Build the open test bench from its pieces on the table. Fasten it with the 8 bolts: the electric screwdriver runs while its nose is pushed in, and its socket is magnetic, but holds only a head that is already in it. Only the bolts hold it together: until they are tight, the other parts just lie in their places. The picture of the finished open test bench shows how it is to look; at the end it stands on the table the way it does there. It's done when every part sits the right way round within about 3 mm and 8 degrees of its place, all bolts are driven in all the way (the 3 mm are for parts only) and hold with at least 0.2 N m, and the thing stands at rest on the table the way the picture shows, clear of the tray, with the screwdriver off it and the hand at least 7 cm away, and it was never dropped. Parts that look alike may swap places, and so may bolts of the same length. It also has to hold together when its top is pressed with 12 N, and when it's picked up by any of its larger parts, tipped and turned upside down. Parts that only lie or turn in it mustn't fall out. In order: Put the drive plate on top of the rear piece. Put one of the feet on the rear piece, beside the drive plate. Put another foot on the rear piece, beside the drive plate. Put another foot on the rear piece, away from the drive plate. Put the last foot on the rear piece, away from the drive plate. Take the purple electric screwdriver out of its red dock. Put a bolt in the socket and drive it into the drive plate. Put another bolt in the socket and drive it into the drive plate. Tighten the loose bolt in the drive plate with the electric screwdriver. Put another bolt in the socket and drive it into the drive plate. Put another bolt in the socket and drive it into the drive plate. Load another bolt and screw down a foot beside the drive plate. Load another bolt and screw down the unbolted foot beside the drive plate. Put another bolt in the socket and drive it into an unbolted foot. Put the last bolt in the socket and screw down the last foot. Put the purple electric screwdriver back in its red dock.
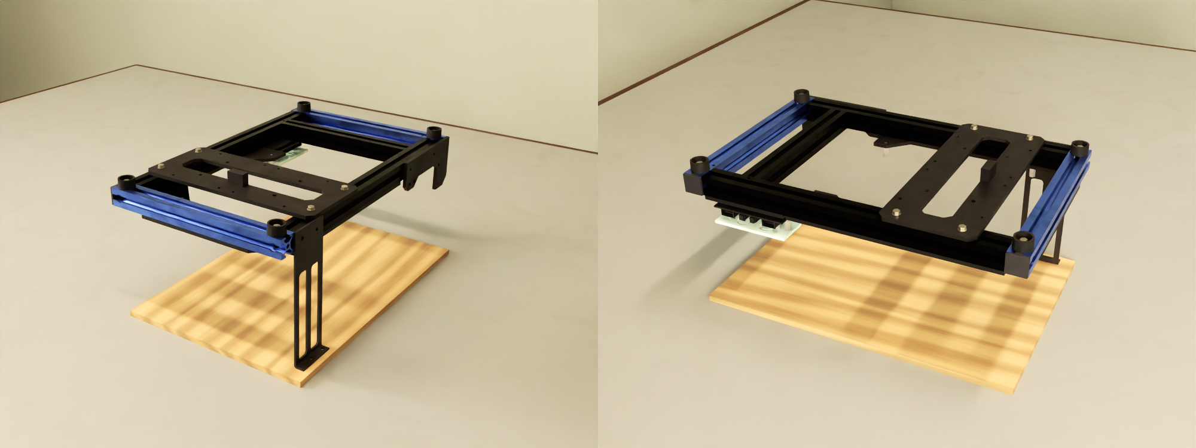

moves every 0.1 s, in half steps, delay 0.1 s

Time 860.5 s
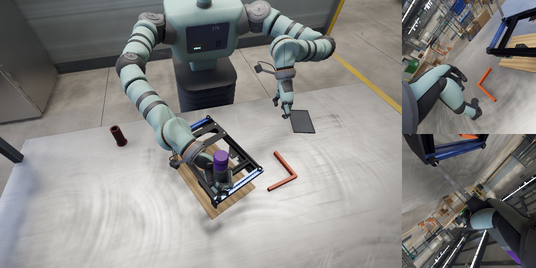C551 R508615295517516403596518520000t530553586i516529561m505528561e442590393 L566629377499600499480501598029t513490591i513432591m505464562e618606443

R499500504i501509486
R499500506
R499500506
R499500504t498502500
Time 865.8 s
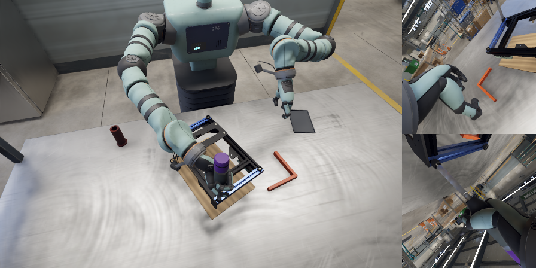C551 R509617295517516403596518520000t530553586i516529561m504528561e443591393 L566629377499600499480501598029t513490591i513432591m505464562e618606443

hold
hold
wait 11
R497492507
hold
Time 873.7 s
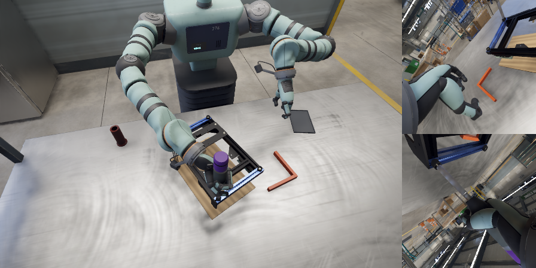C551 R508617295517516403596518520000t530553586i516529561m504528561e441591393 L566629378499600499480501598029t513490591i513432591m505464562e618606443

R497498505
R499498504
R499498506
R499498506
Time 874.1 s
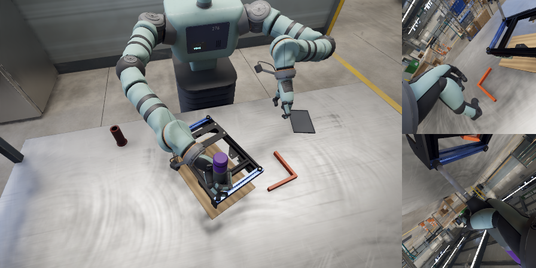C551 R508618295517516403596518520000t530553586i516529561m504528561e441592393 L565629378499600499480501598029t513490591i513432591m505464562e618606443

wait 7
Rm501512486
hold
hold
hold
Ri501509486
Rm500512486
hold
R499498504i502509486
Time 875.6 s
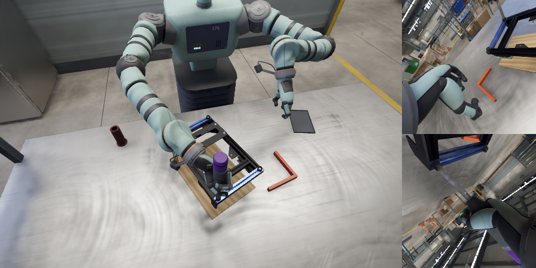C551 R508618296517517403596518520000t530553586i516529561m505528561e441592393 L566629378499600499480501598029t513490591i513432591m505464562e618606443

R498502502t498502500
R498504502
R498504502
Rt499502499m499512486
R500502502
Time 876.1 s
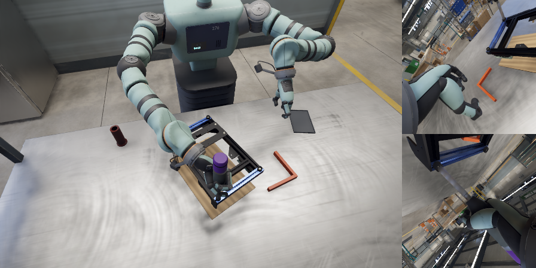C551 R508619296517517403596518520000t530553587i516529561m505527561e442592393 L566629378499600498480501598029t513490591i513432591m505464562e618606443

R500504502
R498502502
hold
hold
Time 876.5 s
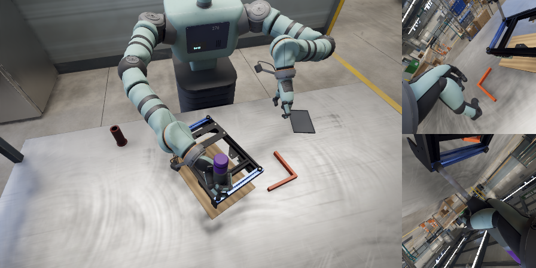C551 R508619295517518403596518520000t530553586i516529561m504527561e442592393 L566629378499600499480501598029t513490591i513432591m505464562e618606443

Rm501512486
R498502502
hold
hold
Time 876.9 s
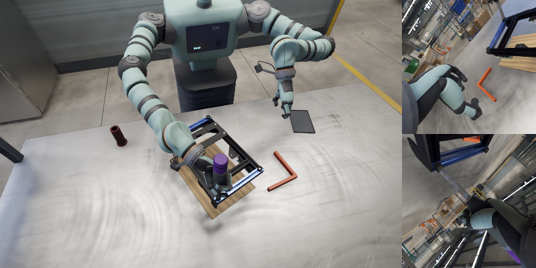C551 R508619295517518403596518520000t530553586i516529561m505527561e442593393 L566629378499600499480501598029t513490591i513432591m505464562e618606443

hold
hold
hold
hold
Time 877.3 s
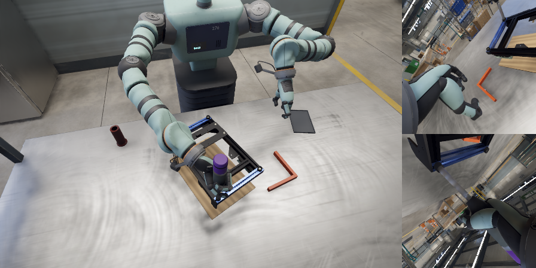C551 R508619295517518403596518520000t530553586i516529561m505527561e442593393 L566629378499600499480501598029t513490591i513432591m505464562e618606443

hold
hold
R499502504
hold
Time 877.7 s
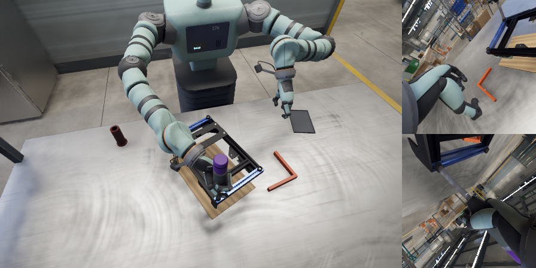C551 R508619295517518403596518520000t530553586i516529561m505527561e442593393 L566629378499600499480501598029t513490591i513432591m505464562e618606443

hold
hold
hold
hold
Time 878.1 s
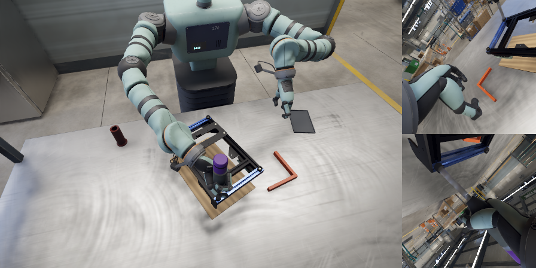C551 R508620295517517403596518520000t530553586i516529561m505527561e442593393 L566629378499600499480501598029t513490591i513432591m505464562e618606443

hold
hold
R498502502m500512487
hold
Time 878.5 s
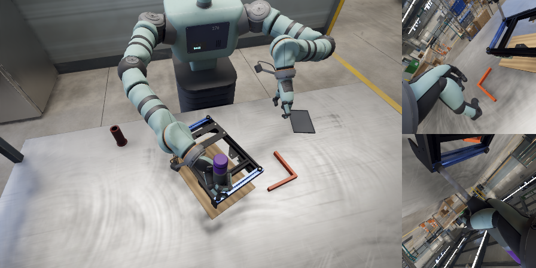C551 R508620295517517403596518520000t530553586i516529561m505527561e442593393 L566629378499600499480501598029t513490591i513432591m505464562e618606443

hold
hold
R498502502
hold
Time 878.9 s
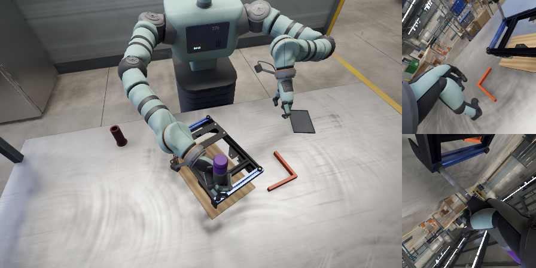C551 R508620295517517403596518520000t530553586i516529561m505528561e442593393 L566629378499600499480501598029t513490591i513432591m505464562e618606443

hold
R499502504
hold
R498502502m500512486
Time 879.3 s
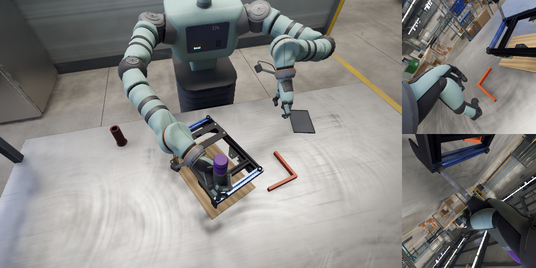C551 R508620295517517403596518520000t530553586i516529561m505528561e442593393 L566629378499600499480501598029t513490591i513432591m505464562e618606443

hold
Rt498502499
R498502502t498503498
R498504502
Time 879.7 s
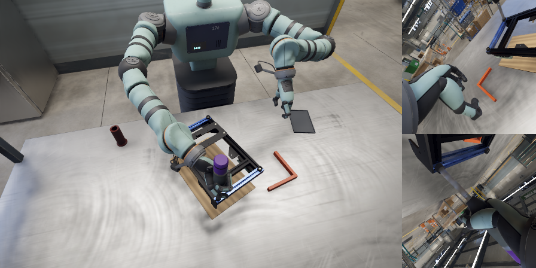C551 R508620295517517403596518520000t530553586i516529561m504528561e442593393 L566629378499600498480501598029t513490591i513432591m505464562e618606443

Rt498503498
hold
Rt497504498
hold
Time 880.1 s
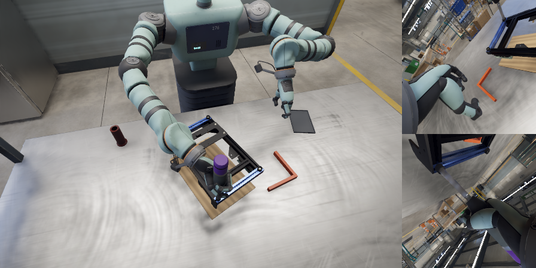C551 R508620295517518403596518520000t530554586i516529561m504528561e443593393 L566629378499600498480501598029t513490591i513432591m505464562e618606443

hold
Ri503509485
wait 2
Rt499502499
Rt499501500
Rt499501500m500511485
hold
Rt499502499
hold
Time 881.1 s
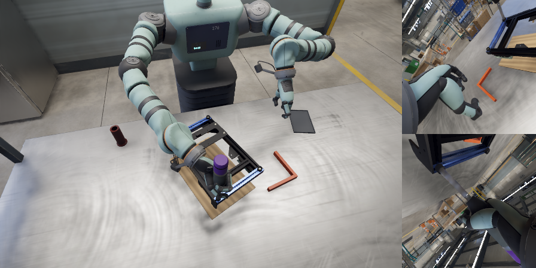C551 R508620295517518403596518520000t530553586i517529561m504528560e443593393 L566629378499600498480501598029t513490591i513432591m505464562e618606443

hold
R497486503i502509485
R497466505
R497468505
R497478505
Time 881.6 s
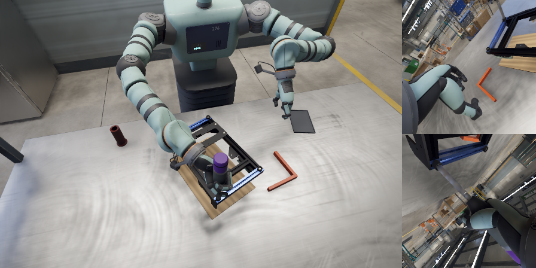C551 R508617295517517403596518520000t530553586i517529561m505528560e442591393 L566629377498600499480501598029t513490591i513432591m505464562e618606443

hold
hold
hold
R499496504
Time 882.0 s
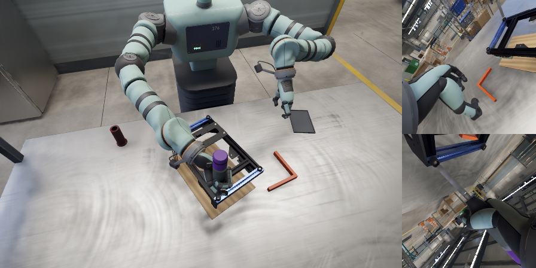C551 R508616295517516403596518520000t530553586i517529561m505528560e441590393 L566629378499600498480501598029t513490591i513432591m505464562e618606443

hold
Ri501509485
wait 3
Rt498503499
Rt498503498
hold
Rt497504498
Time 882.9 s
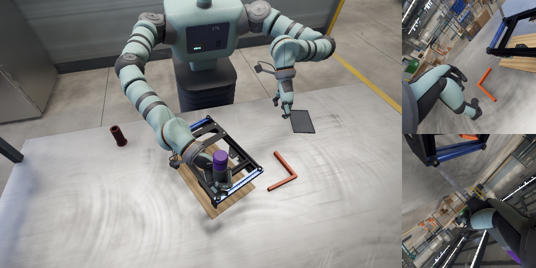C551 R508616295517516403596518520000t529554586i516529561m504528560e441590393 L566629377499600499480501598029t513490591i513432591m505464562e618606443

hold
hold
Ri502509485m501512486
Rt498504498
hold
Rm500512486
Rt497505497
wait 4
Rt498505497
Ri503509485
hold
Rt498505496m499512486
Rt499502499
Rt499501500
hold
Ri502509485
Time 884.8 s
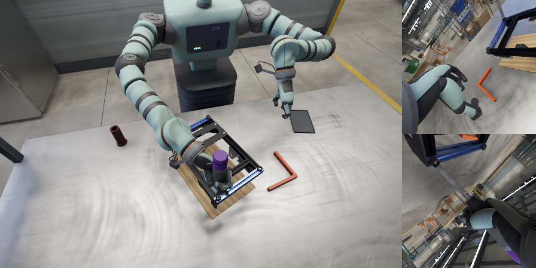C551 R508616295517516403596518520000t530554586i517529561m504528561e441590393 L566629377499600499480501598029t513490591i513432591m505464562e618606443

Rt499502499
hold
Rm500512486
hold
Rt498502499
hold
Rt497503498
hold
Rt498502499
hold
hold
hold
Ri501509485m501512486
hold
hold
hold
hold
Rt498503499i502509485m500512486
hold
hold
Rt498504498
Rm499512486
hold
hold
Rt497505497
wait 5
Rt497505497
Rm501512485
R499490504 L499492504
R499474506e513490505 L499478504
R497456507t498506496e521474512 L499460504498500500500e491468506
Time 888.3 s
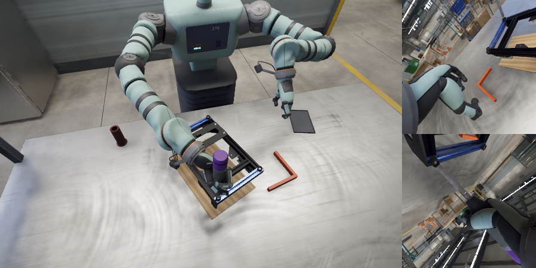C551 R508616295517516403596518520000t529554586i516529561m505528561e441590393 L566629378499600499480501598029t513490591i513432591m505464562e618606443

R498442509e531462518 L497446507e488454511
R498440511500502500500e539462520 L497444507e486450511
R497442507e548462522 L499444504e484448512
R499450504e559466524 L500450500e484450512
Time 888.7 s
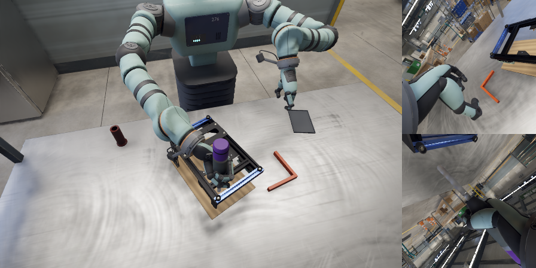C551 R508604296517516403596518520000t529555585i516529561m505528561e444581396 L565618378498600498480502598029t513490591i513432591m505464562e617596445

R501462504t497505497m499512486e563476523 L502460498e484458510
R499476504502500500500e560490521 L500472500e488474509
Re547502516 L498488502500500500500
R496500509
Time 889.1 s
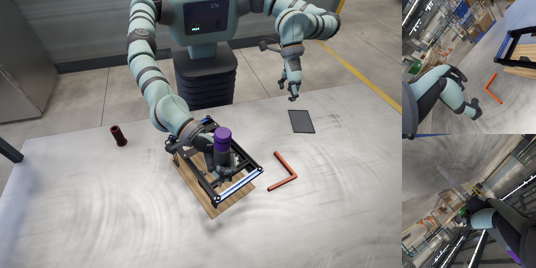C551 R508596295517516403596517520000t529555585i516529561m504528561e455575400 L565610378498600498480501598029t513490591i513432591m505464562e615586448

R497500507
Ri503509485
hold
hold
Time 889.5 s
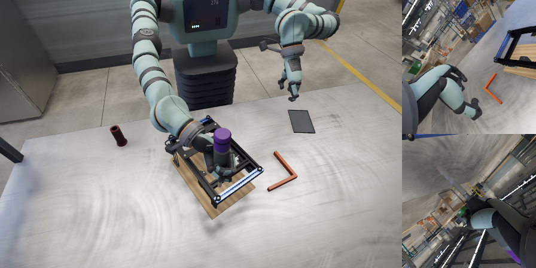C551 R508597295517517403596517520000t529555585i516529561m504528561e457576401 L566610378498600498480501598029t513490591i513432591m505464562e615586448

Rt499502499 L499494504
Rt500501500m501512485
Rt500501500
hold
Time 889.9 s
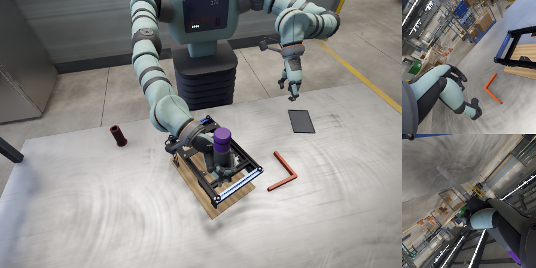C551 R508596295517516403596517520000t530554586i517529561m505528561e457575401 L566610378498600498480501598029t513490591i513432591m505464562e615586448

R496494509
R487494517t498502499
R474494528502498502500
R452494543502494502500i502509485m499512486
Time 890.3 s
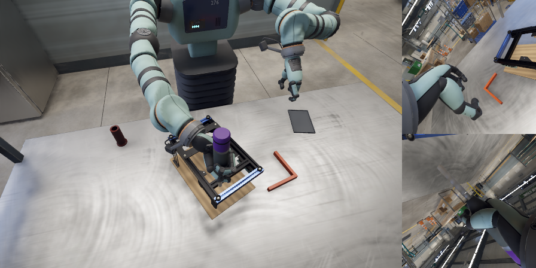C551 R508597295517516403596517520000t531553587i517529561m505527561e452574400 L566610377498600498480501598029t513490591i513432591m505464562e615586448

R435496558500490500500
R425496566500488500500
R421494567502488500500i501509485
R423494567502488500500
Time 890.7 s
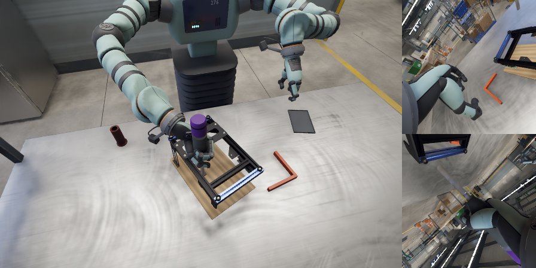C551 R495597306522516404595518525000t531553587i517529561m504528561e426570402 L565610377498600498480501598029t513490591i513432591m505464562e615586448

R425494566502488500500
R425496566502488502500
R425498566500488502500t498503498
R424500564500488500500
